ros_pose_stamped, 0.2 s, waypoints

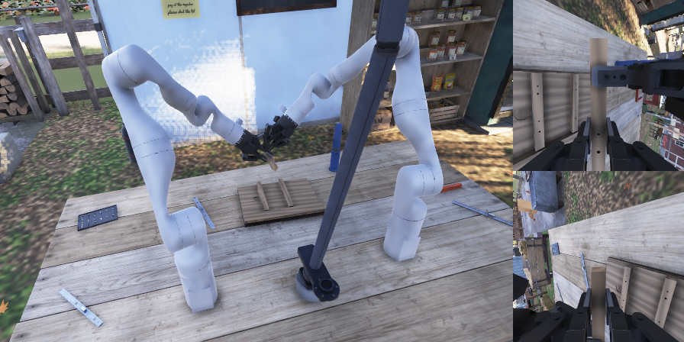R 535 -13 963, 0 70 -71, 0 -71 -70, 17. L 467 14 963, 0 -71 -70, 0 -70 71, 18. Camera -545 268 1596, 81 -17 -56, -24 -97 -5
right_pose: {position: {x: 0.5348, y: -0.0126, z: 0.9625}, orientation: {x: -0.925, y: -0.002, z: 0.001, w: 0.380}}
right_gripper: {position: 0.0169}
left_pose: {position: {x: 0.4667, y: 0.0140, z: 0.9631}, orientation: {x: 0.922, y: 0.001, z: -0.001, w: 0.387}}
left_gripper: {position: 0.0176}

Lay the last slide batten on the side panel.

right_pose: {position: {x: 0.5345, y: -0.0124, z: 0.9626}, orientation: {x: -0.925, y: -0.002, z: 0.002, w: 0.380}}
right_gripper: {position: 0.0441}
left_pose: {position: {x: 0.4669, y: 0.0139, z: 0.9631}, orientation: {x: 0.922, y: 0.001, z: 0.000, w: 0.387}}
left_gripper: {position: 0.0002}
